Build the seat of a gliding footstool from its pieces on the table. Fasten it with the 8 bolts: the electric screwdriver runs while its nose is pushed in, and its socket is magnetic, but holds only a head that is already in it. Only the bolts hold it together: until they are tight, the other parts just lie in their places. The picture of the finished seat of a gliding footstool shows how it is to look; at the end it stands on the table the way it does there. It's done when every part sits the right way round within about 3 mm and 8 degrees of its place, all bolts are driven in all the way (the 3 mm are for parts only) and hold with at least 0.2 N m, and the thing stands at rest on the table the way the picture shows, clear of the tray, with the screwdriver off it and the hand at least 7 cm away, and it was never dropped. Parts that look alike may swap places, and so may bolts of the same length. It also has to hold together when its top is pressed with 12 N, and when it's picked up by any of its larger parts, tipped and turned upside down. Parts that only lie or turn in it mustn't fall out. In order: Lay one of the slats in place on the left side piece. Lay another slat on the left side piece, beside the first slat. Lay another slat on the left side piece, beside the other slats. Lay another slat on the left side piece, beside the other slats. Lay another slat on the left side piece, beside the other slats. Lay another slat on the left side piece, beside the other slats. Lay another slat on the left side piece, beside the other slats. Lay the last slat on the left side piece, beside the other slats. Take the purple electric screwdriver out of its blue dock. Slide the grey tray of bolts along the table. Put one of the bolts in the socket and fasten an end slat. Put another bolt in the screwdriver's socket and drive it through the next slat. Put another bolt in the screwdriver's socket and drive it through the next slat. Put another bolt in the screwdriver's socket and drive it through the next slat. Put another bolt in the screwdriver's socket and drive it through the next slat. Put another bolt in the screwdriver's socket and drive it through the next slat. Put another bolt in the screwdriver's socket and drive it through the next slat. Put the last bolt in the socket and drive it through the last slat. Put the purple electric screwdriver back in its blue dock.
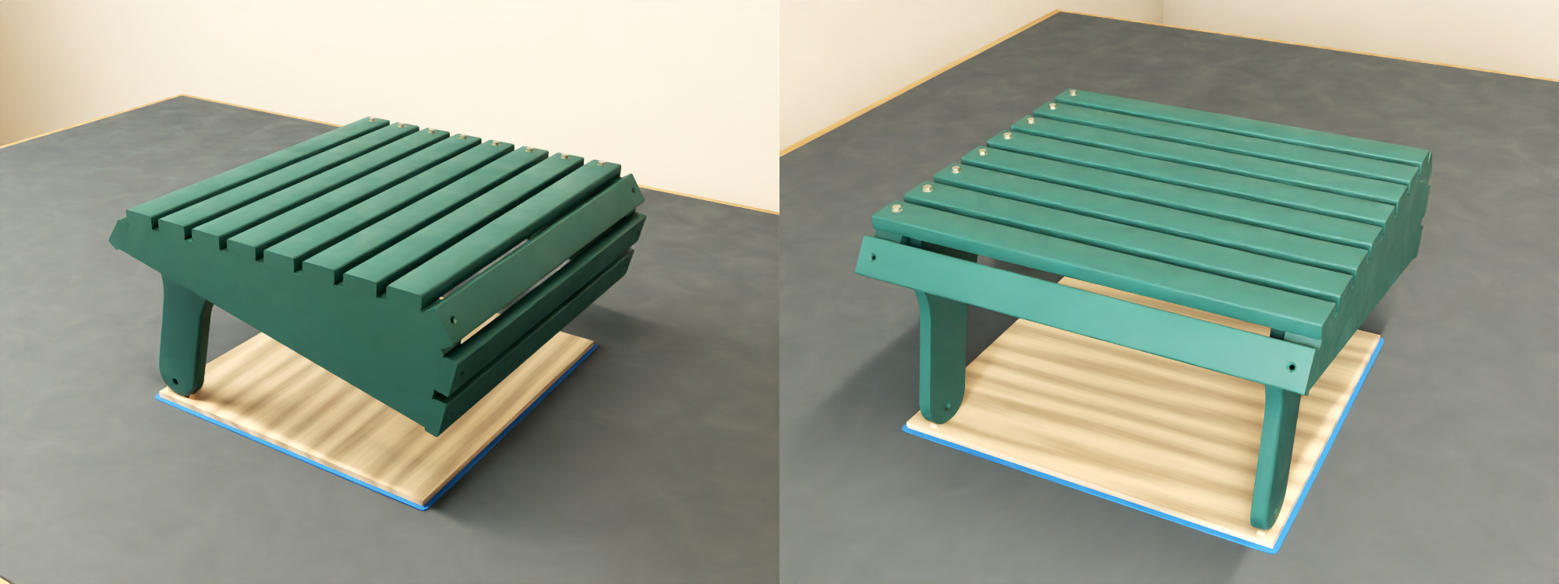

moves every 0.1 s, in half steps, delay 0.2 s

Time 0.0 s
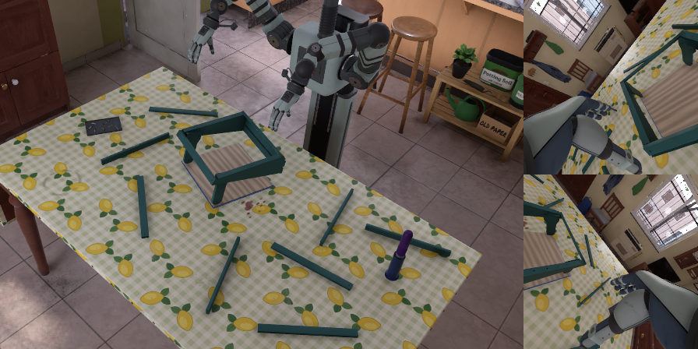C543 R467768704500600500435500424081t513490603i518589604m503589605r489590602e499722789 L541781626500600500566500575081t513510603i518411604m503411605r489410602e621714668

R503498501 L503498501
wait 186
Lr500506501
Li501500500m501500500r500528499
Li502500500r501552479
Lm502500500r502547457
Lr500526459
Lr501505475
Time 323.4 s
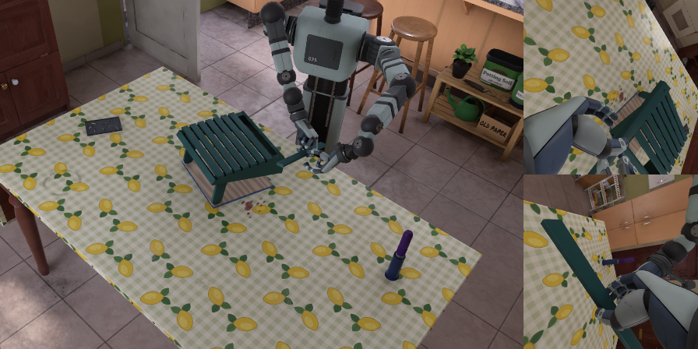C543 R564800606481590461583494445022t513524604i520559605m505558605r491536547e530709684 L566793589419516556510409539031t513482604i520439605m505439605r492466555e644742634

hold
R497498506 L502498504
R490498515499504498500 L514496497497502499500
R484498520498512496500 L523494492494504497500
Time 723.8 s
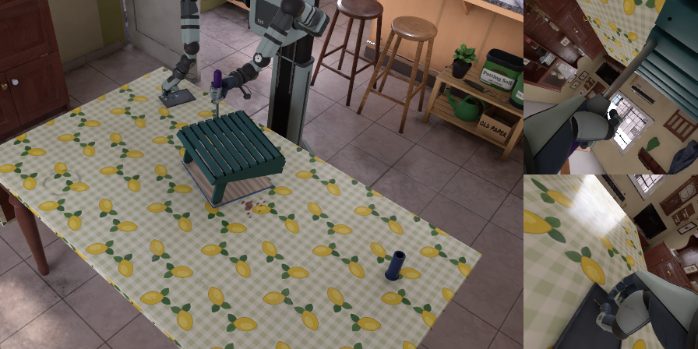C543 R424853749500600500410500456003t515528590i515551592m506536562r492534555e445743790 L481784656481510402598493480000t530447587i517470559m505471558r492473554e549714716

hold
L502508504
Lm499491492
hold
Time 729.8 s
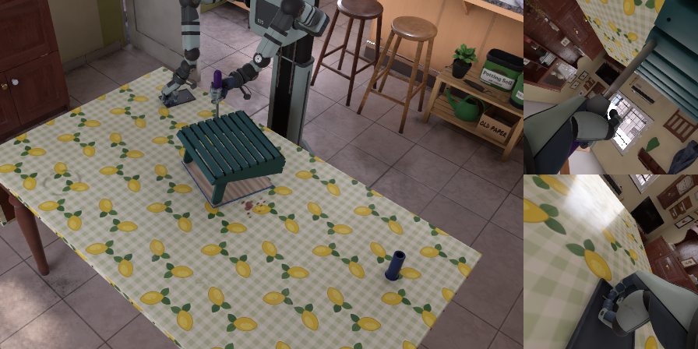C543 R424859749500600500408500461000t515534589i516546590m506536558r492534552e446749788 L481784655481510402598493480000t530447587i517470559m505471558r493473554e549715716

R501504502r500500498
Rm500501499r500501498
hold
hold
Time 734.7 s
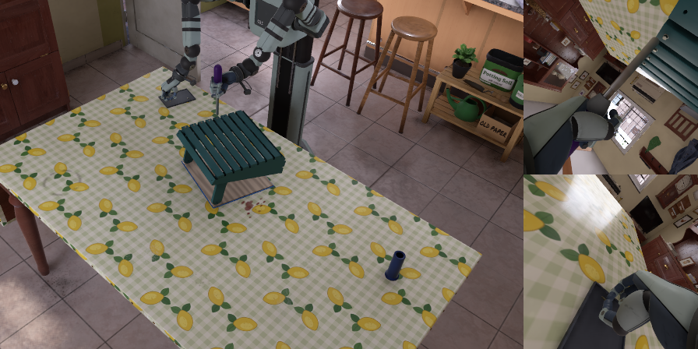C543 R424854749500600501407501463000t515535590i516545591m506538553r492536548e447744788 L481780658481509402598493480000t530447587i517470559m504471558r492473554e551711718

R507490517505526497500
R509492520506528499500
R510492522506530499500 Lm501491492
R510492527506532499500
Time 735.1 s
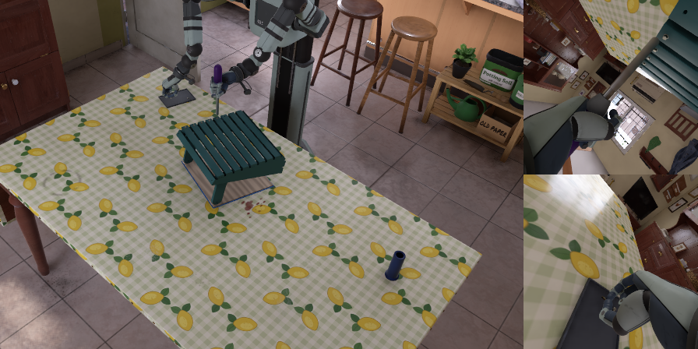C543 R425852752503600503402504479000t515535590i516545591m506537553r492536547e448743787 L481779658481509402598493480000t530447587i517470559m504471558r492473554e551711718

R509492525504530500500
R509494525504530500500 Lm500491492
R508496523504530500500t503515490
R507498521503530501500
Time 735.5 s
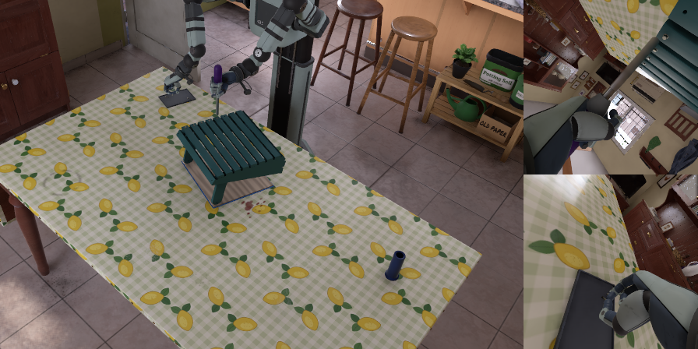C543 R427851757505600506400505501000t515535590i516545591m506537553r492536547e450743785 L481780658481509402598493480000t530447587i517470559m505471558r492473554e551711718

R508498519503530501500
R507500517503532501500
R505500513502532504500 Lm499491492
R504500512500530504500
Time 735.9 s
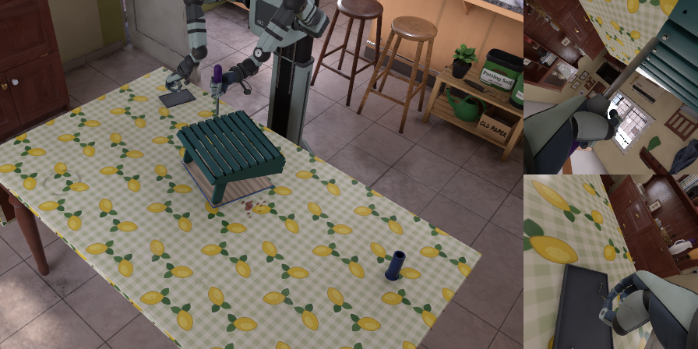C543 R428850761506600507403504523000t515535590i516545591m506537553r492536547e451745784 L481780658481509402598493480000t530447587i517470559m505471558r492473554e551711718

R503502510500530504500
R502504508499530503500
R502504504499530503500
R502504504497530504500e517516484
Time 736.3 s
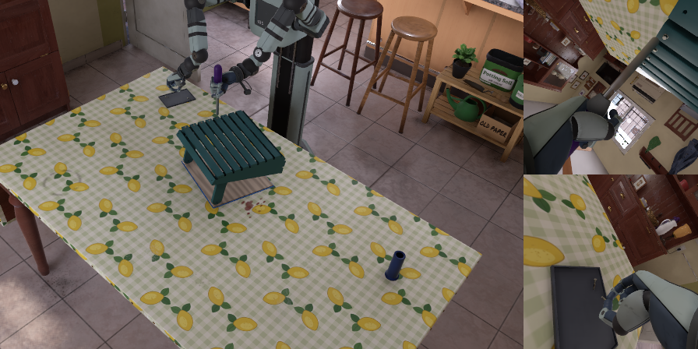C543 R429851763505600507410502544000t515535590i516545591m506537553r492536547e452748782 L481780658481509402598493480000t530447587i517470559m504471558r492473554e551711718

R501506502498530505500
R499506498497530506500 Lm500491492
R499506498496528505500e512522489
R498506501496526505500e514514488
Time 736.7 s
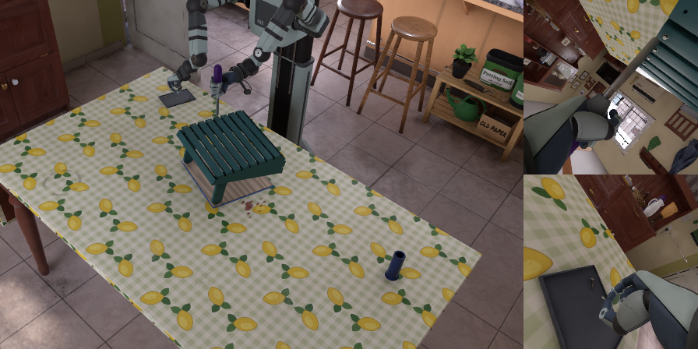C543 R428852762503600504422500563000t515535590i516545591m506537553r492536547e455751780 L481779658481509402598493480000t530447587i517470559m504471558r492473554e551711718

R498510501496522505500
R500514500495516503500
R500518500496510502500
R501522502
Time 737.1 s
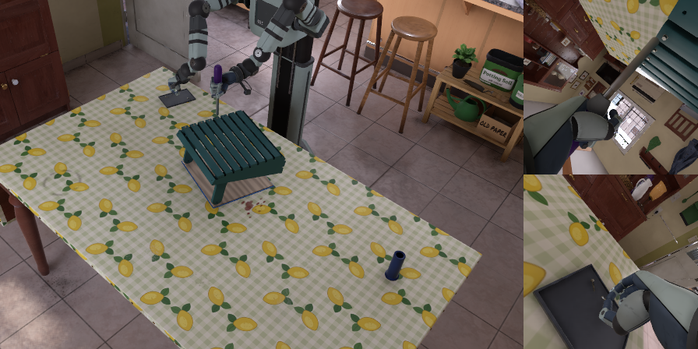C543 R428855762500600501434500575000t515535590i516545591m506537553r492536547e457755778 L481780658481509402598493480000t530447587i517470559m504471558r492473554e551711718

R502516504
R501506502
hold
hold
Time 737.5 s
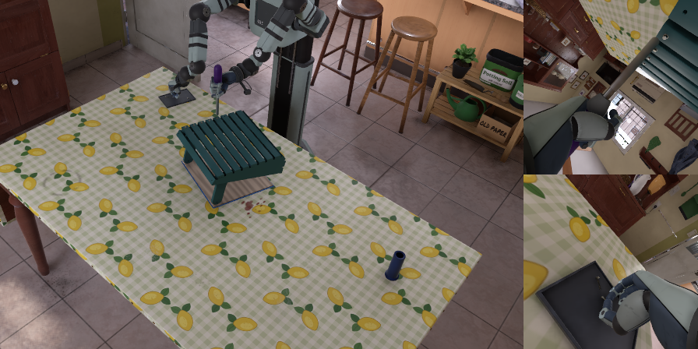C543 R428858761500600500437500577000t515535590i516545591m506537553r492536547e458759778 L481780658481509402598493480000t530447587i517470559m504471558r492473554e551711718

Lm501491492
hold
Rt501508495i501492495
Rt499500500i500499500
Rt499499500i498501500
Rt500499500
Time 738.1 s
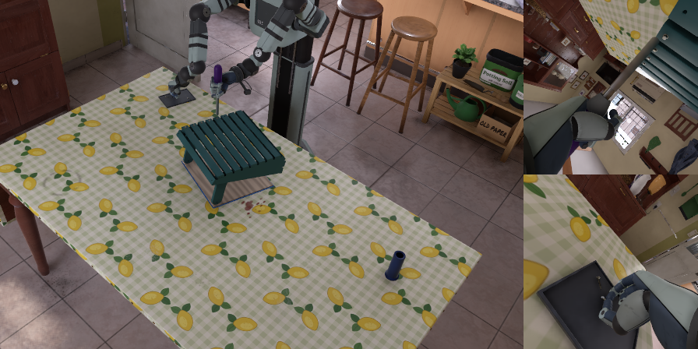C543 R428858761500600500436500577000t515535590i518545591m506537553r492536547e458759777 L481780658481509402598493480000t530447587i517470559m505471558r492473554e551711718

Rt501499500i499502500 Lm499491492
Rt501498500i500502500m500500501r500500501
Rt500496500i499504500m500499505r500499504
Rt500496500m500499507r500498505
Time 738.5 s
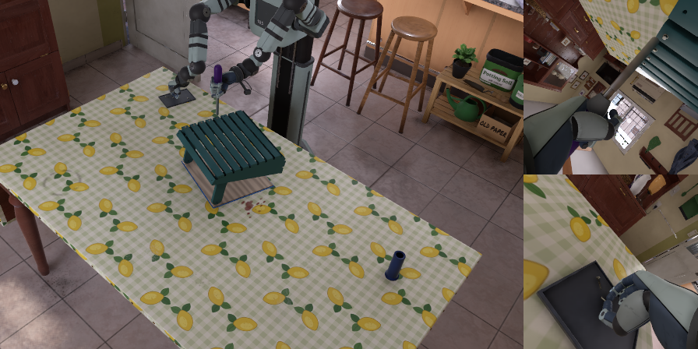C543 R428858761500600500436500577000t515533590i516546591m506537553r492536547e458759777 L481780658481509402598493480000t530447587i517470559m505471558r492473554e551711718

Rr500498506
Rt500498500i500501500m499500505
Rm500500502r500500503
Rm500500502r500500502
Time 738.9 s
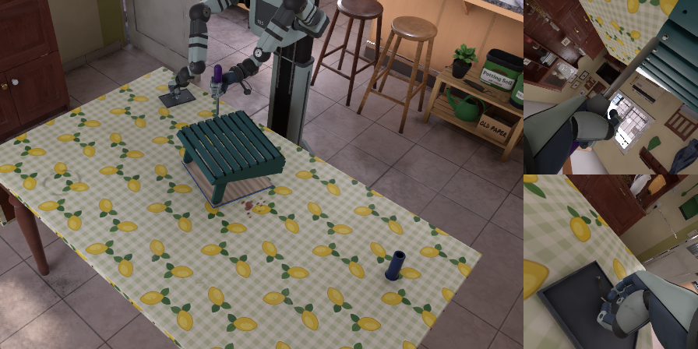C543 R428858761500600500436500577001t515530590i515550591m506536559r492534552e458759777 L481780658481509402598493480000t530447587i517470559m504471558r492473554e551711718

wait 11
Lm501491491
hold
hold
hold
Lm500491492
hold
hold
Lm499491492
hold
hold
hold
hold
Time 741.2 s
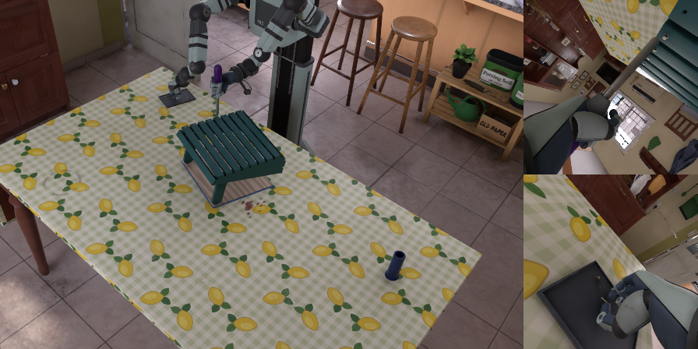C543 R428858761500600500436500577002t515529590i515550591m506536562r492534555e458759777 L481780658481509402598493480000t530447587i517470559m505471558r492473554e551711718

Lr499492489
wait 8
Lm501491492
hold
hold
R502494504
R502478504
R502464504500498500500
R499464503502490499500 Lm499491492
R499472503502482499500
R499484503501472497500
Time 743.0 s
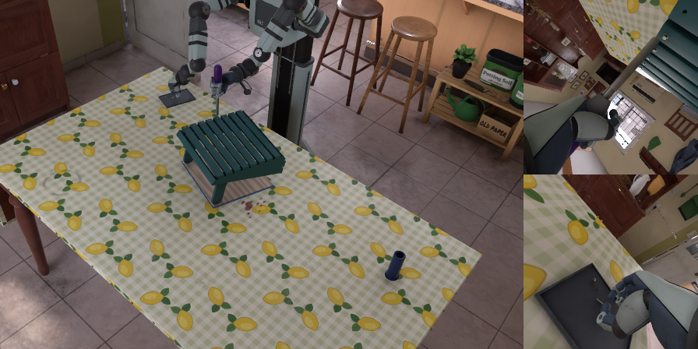C543 R428855761500600500436500577002t515529590i515550591m506536562r492534555e457755778 L481780658481509402598493480000t530447587i517470559m505471558r492473554e551711718

R501492502503466496500
R501494502503462496500
R502494499503462496500 Li501491490
R501494502503462496500
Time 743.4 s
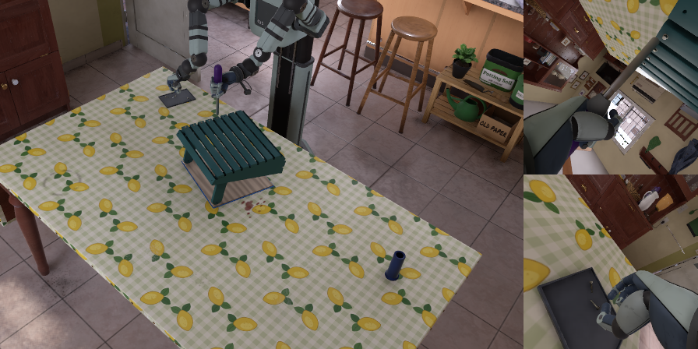C543 R428851761502600502423500564002t515529590i515550591m506536562r492534555e456750779 L481780658481509402598493480000t530447587i517470559m504471558r492473554e551711718

R501496502503462496500
R501496502501462497500
R500498500500462496500
R500498500500462496500
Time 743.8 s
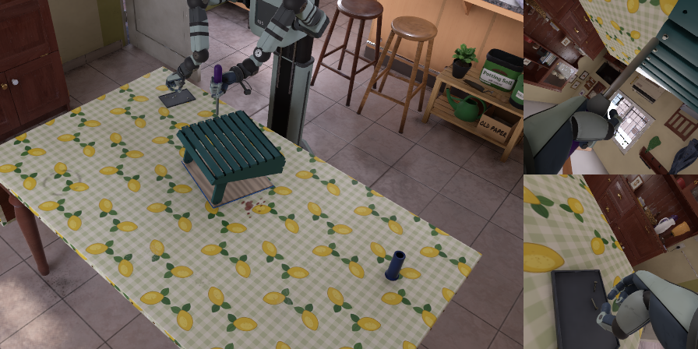C543 R428850761504600504408501540002t515529590i515550591m506536562r492534555e455745780 L481780658481509402598493480000t529447587i516470559m504471558r492473554e551711718

R501496502500462496500 Li502492489r500491489
R503496501500462496500
R500496500500462496500
R500498500500464496500 Lm501491491
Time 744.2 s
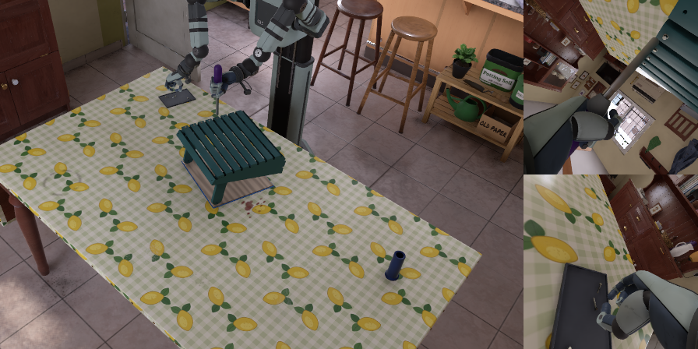C543 R428850761505600506401504513002t515529590i515550591m506536562r492534555e454741783 L481780658481509402598493480000t529447587i517470559m504471558r492473554e551711718

R500496500498464496500 Li501492489
R501498502498462496500
R501496502498462496500
R499496503498462496500
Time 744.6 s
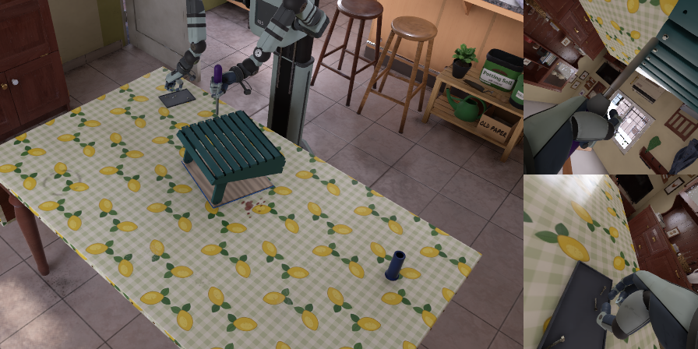C543 R428850761506600508401507486002t515529590i515550591m506536562r492534555e452737786 L481780658481509402598493480000t530447587i517470559m505471558r493473554e551711718

R501496502498462496500
R501496502498462496500 Lm499491491
R501496502497462495500
R501496502497462495500
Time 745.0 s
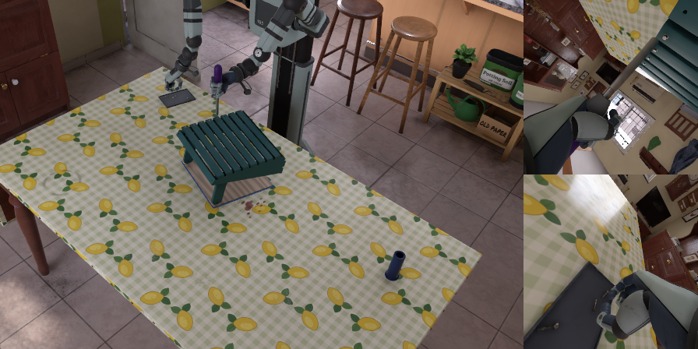C543 R428849761507599508409509460002t515529590i515550591m506536562r492534555e448734790 L481780658481509402598493480000t530447587i517470559m505471558r493473554e551711718

R501496502498462496500 Lr499492489
R501498502498462496500 Lm500491492
R501496502496462497500
R501496502496462497500
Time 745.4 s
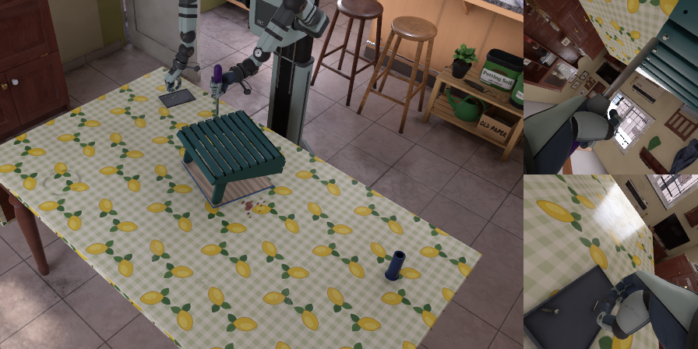C543 R428849760507599509424511436002t515529590i515550591m506536562r492534555e445732796 L481779658481509402598493480000t530447587i517470559m504471558r493473554e551711718

R501496502496462497500
R501496502496462497500
R501496502496462497500 Li500492488
R501498502496462497500
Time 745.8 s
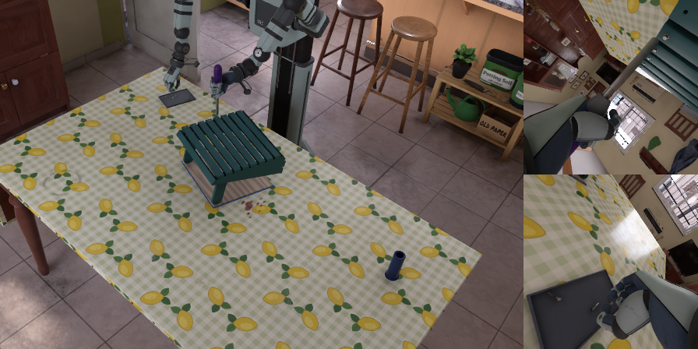C543 R428848760507599509444511418002t515529590i515550591m506536562r492534555e441731801 L481779658481509402598493480000t530447587i517470559m505471558r492473554e551711718

R501498502496462497500
R501498502496462497500
R499498503496462497500
R501498502496462497500
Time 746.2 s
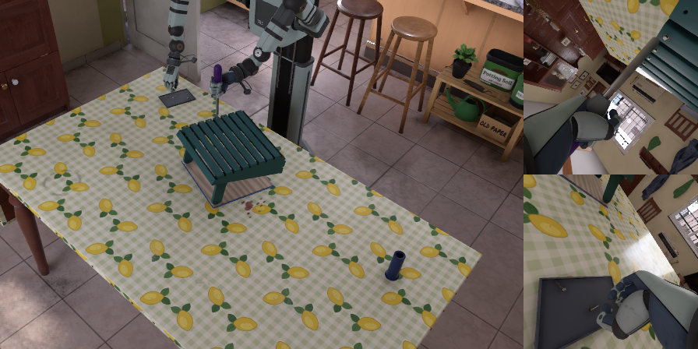C543 R428848760506599508469510405002t515529590i515550591m506536562r492534555e439732805 L481779658481509402598493480000t529447587i516470559m505471558r492473554e551711718

R500496504495462498500
R502496504495462498500 Li501492488
R501498502496462500500
R501498502496462500500
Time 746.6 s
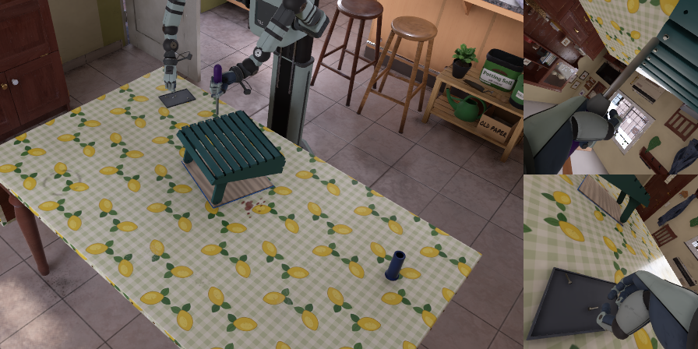C543 R427848760506600507497507400002t515529590i515550591m506536562r492534555e437735807 L481779658481509402598493480000t529447587i516470559m505471558r492473554e551711718

R501498502496462500500
R501498502496464500500 Li502492489
R501498502496464502500
R504498503495464503500
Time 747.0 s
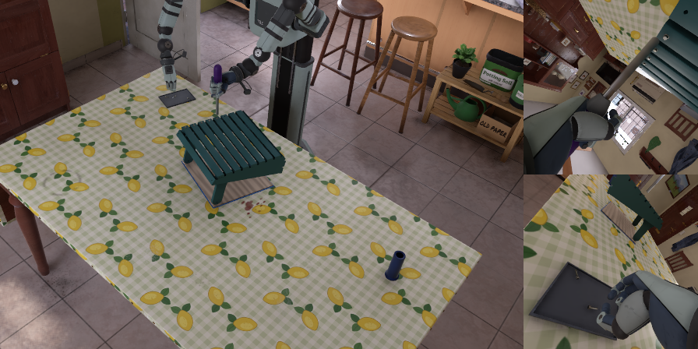C543 R427847761504600505524504403002t515529590i515550591m506536562r492534555e436738807 L481779658481509402598493480000t529447587i516470559m505471558r492473554e551711718

R504498503495464503500
R503500501496466502500
R503502501496472502500
R502508504496478502500
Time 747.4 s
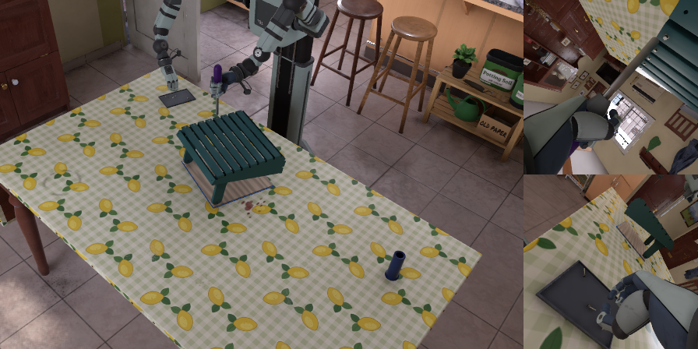C543 R427847761502600502549501413002t515529590i515550591m506536562r492534555e435741806 L481779658481509402598493480000t530447587i517470559m505471558r492473554e551711718

R502514504498484501500
R502522504
R503524501 Li501492489
R503516501
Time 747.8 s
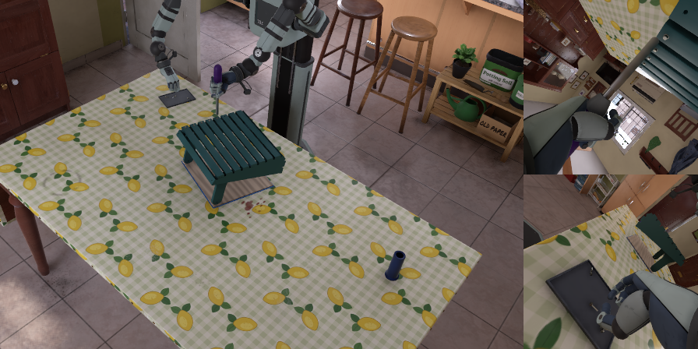C543 R427849761501600501563500422002t515529590i515550591m506536562r492534555e435745805 L481779658481509402598493480000t530447587i517470559m505471558r492473554e551711718

hold
hold
hold
hold
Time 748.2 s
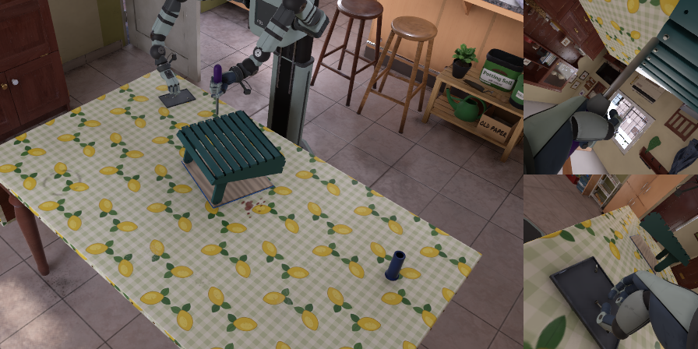C543 R427853761501600501564500423002t515529590i515550591m506536562r492534555e435748804 L481779658481509402598493480000t530447587i517470559m505471558r492473554e551711718

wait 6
Li500492489
hold
hold
hold
hold
hold
Li501492489r499492489
hold
hold
R501500502500498500500
R500506500500492500500
R500512500500488500500 Li502492489
R502514499500488500500
R500512500498490501500
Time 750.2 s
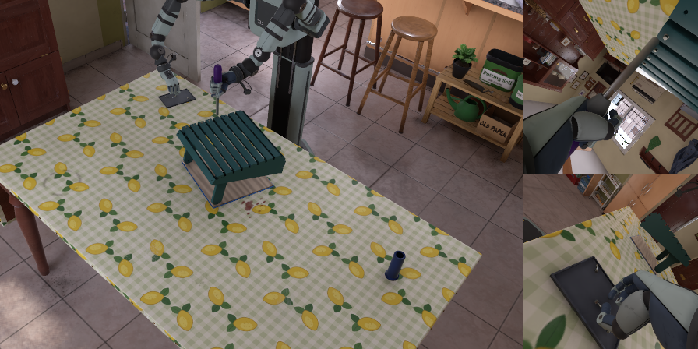C543 R427853761501600501565500424002t515529590i515550591m506536562r492534555e435749804 L481779658481509402598493480000t529447587i516470559m505471558r492473554e551711718

R503510501
R503508501
R503506501
R501504502
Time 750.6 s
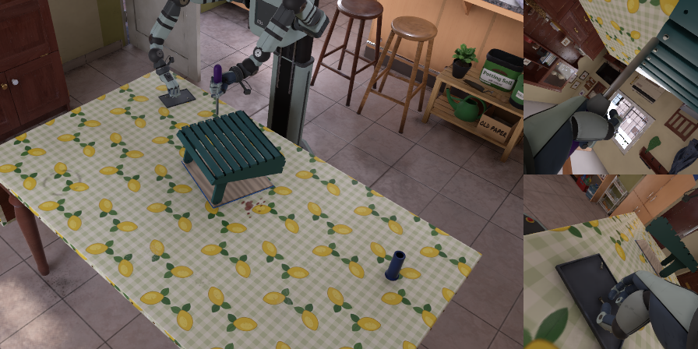C543 R427856760500600500570500429002t515529590i515550591m506536562r492534555e435753804 L481780658481509402598493480000t530447587i517470559m505471558r492473554e551711718

R503504501
R503504501
R501504502
R501504502
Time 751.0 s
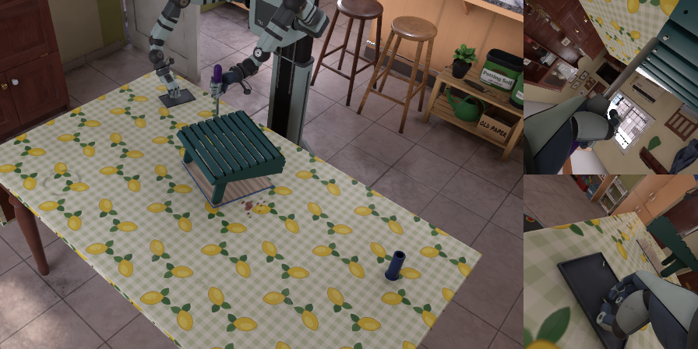C543 R427858760500600500570500429002t515529590i515550591m506536562r492534555e435755803 L481779658481509402598493480000t530447587i517470559m505471558r492473554e551711718

Li501492489
hold
Rt500501500i500500501
hold
hold
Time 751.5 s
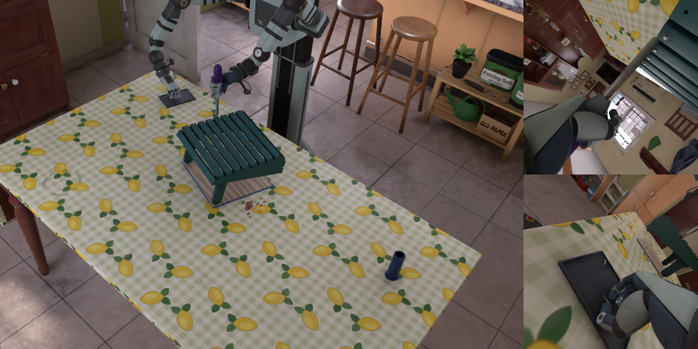C543 R427859760500600500570500429002t515529590i515550591m506536562r492534555e435756804 L481779658481509402598493480000t530447587i517470559m505471558r492473554e551711718

Ri500500501
Rt500501500i500499500
R502502504t500503499i500497499m500501499r500500498
Rt500505498i500495498m500500497
Ri501496498r500500497 Lr500491489
Rt500503499m500500497
Ri500498500m500500497r500500498
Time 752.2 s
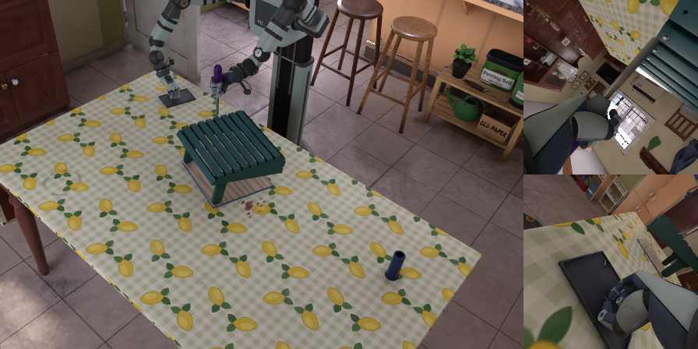C543 R427859760500600500570500429000t515533589i516546590m506536560r492534554e435756804 L481779658481509402598493480000t530447587i517470559m505471558r492473554e551711718

R503500501r500500498
R503502501m500500497r500500498
Rt500503499i500497499r500500498
R501502502m500500498r500500498 Li500492489
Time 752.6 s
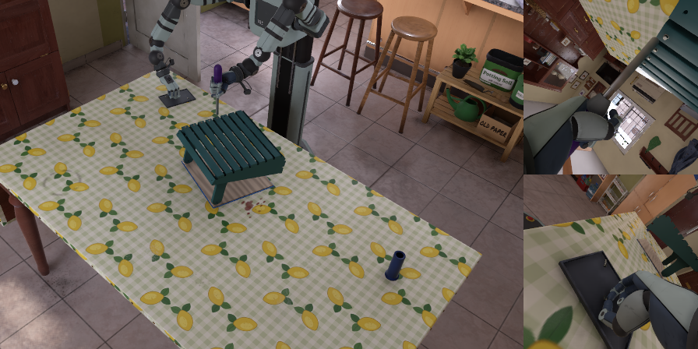C543 R427859760500600500570500429000t515533589i516545590m506536556r492534551e435756804 L481779658481509402598493480000t530447587i517470559m505471558r493473554e551711718

Rm500501498r500501498
hold
R501500502r500501499
Rr500501499
hold
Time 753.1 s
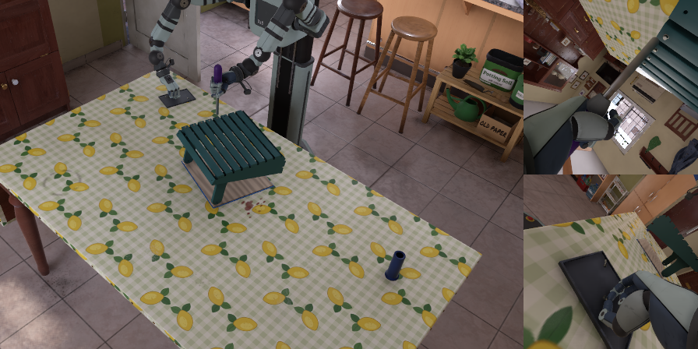C543 R427859760501600500570500429000t515533589i516545590m506537553r492535548e435756804 L481779658481509402598493480000t529447587i516470559m505471558r493473554e551711718

Li501492489
Rr500501499 Lr499492489
hold
Re507510487
Le498504492
Rt501504499 Li502492489
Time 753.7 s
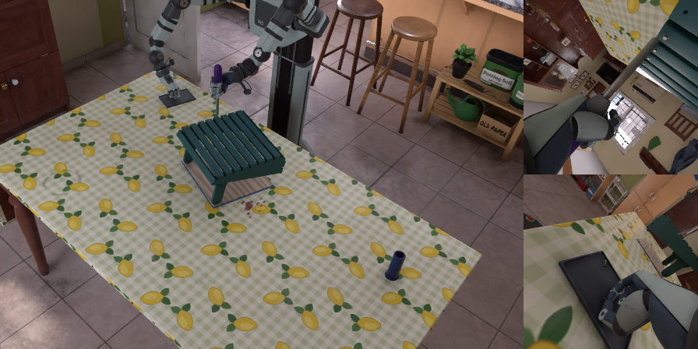C543 R427859760501600500570500429000t515533589i516545590m506537553r492536547e435756804 L481779658481509402598493480000t529447587i516470559m505471558r492473554e551711718

R501498502t501503499
R502496504t501504499
R502494504
R502490504
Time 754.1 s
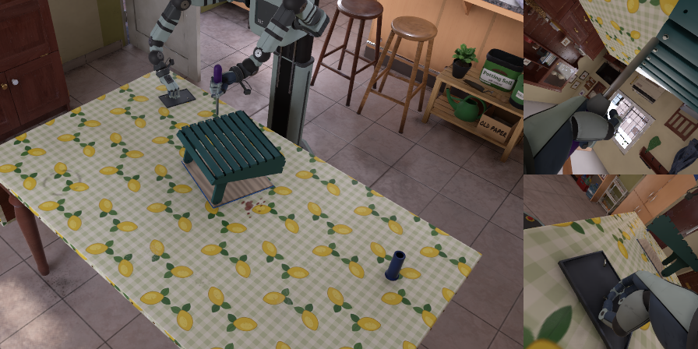C543 R427859760500600500570500429000t515534589i516545590m506537553r492536547e435757802 L481780658481509402598493480000t530447587i517470559m505471558r492473554e551711717

R503486501i501496498
R503484501
R503482501
R503484501 Lm500491491
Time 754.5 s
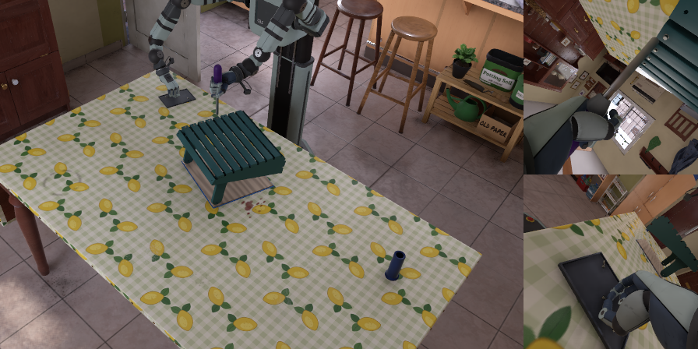C543 R427857761500600500570500429000t515534590i516545591m506537553r492536547e435755802 L481779658481509402598493480000t530447587i517470559m505471558r492473554e551711717

R503488501
hold
Li501492489
hold
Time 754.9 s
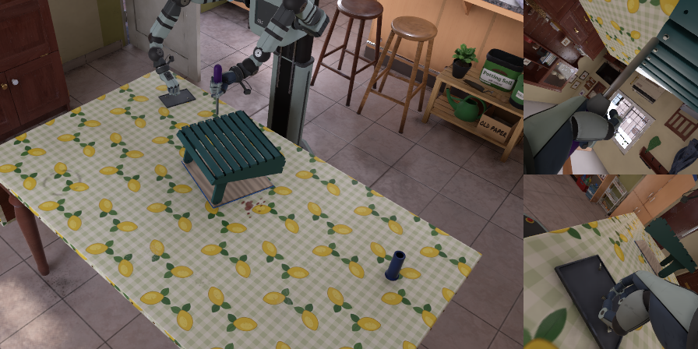C543 R427855761500600500570500429000t515534590i516545591m506537553r492536547e436752802 L481779658481509402598493480000t530447587i517470559m505471558r492473554e551711717

hold
hold
hold
Lm500491492
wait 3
Rt499503498
R501498502
R501494502t500507496i501493496r500500501 L501492502
R503482501500502500500t501512493i502489493m500500501 L501480502501500502500i500492489
R502474504499506498500t502514491i503486491 L499472507503498505500
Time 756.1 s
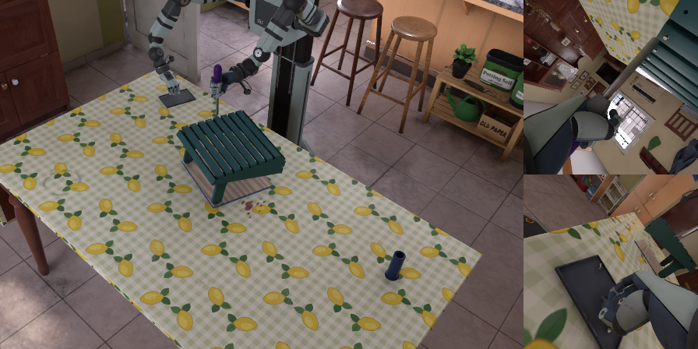C543 R427855761500600500570500429000t515534590i516545591m506537553r492536547e436752802 L481779658481509402598493480000t530447587i517470559m505471558r492473554e551711717

R500480504495512496500i503486490m500501500 L498480517508496511500
R498490508491520491500t502515490 L491496530515496519500
R495492507488524491500i503486490m500500499r500500499 L483514541520494524500
R494494510489526488500 L477534551522492524500e498542467
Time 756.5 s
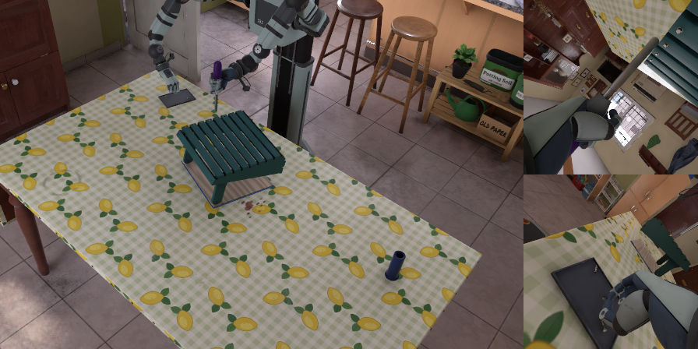C543 R427851761502600499567498426000t515534590i516545591m506538554r492536547e435749803 L480776659482511402598497481000t529447587i516470559m505471558r492473554e553709718

R493494508489526488500 L473550560523492526500i501492488
R494496510489526488500 L471562564523494526500e481578456
R491496509489526488500 L469570564524494523500
R491496509491528487500 L471572564523492522500
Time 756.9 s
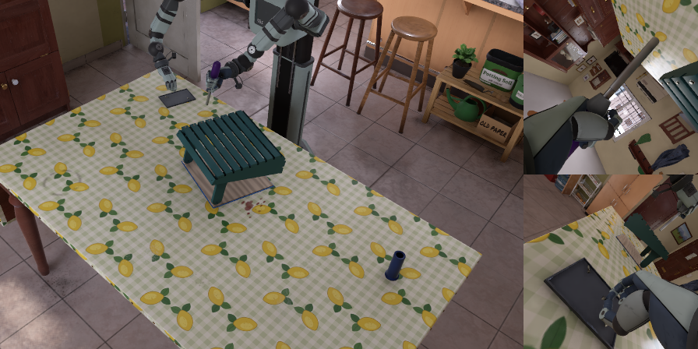C543 R425850762508599491554488417000t515535590i516545591m506538553r492536547e432750811 L476781667484520403598514486000t529447587i516470559m505471558r492473554e553716712

R491494509491528484500 L471572564522494520500i502492489
R491494509491526484500 L472572563522494520500
R491494509491524484500 L471574564524494519500
R490496507494526485500 L471576564524494519500
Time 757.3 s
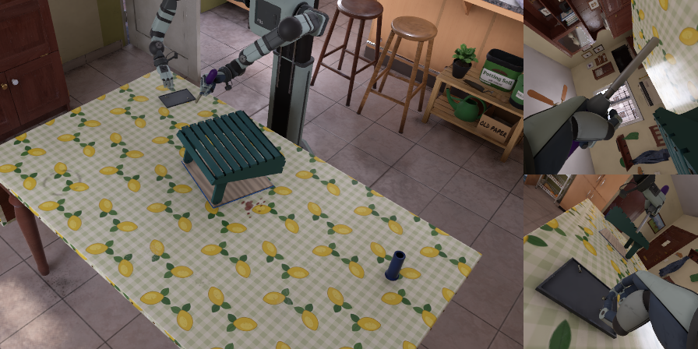C543 R423850763516597481532476408000t515535590i516545591m506538553r492536547e429753818 L469798682484535408594534496000t529447587i516470559m505471558r492473554e548735705

R492496507494526485500 L470576562527494520500m499491492
R492496507495526482500 L470574559527492520500
R493498504497524481500 L472570558527492520500
R491498500499524482500 L472568558528492519500
